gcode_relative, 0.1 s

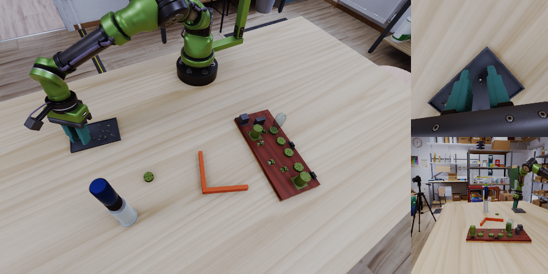R 137 -489 31, 12 -11 -99, -67 -74 0, 26. Camera 622 -380 588, -45 34 -83, 52 85 7

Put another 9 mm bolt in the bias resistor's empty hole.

G91 G1 X0.0 Y0.0 Z0.0 A0.0 B0.0 C0.0 S9.9
